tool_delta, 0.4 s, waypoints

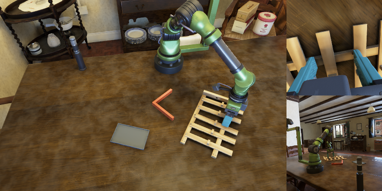R 345 723 506, -2 100 -6, -47 -6 -88, 74. Camera 1508, -3 74 67, 100 4 0

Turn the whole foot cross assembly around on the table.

R505507483501500501500
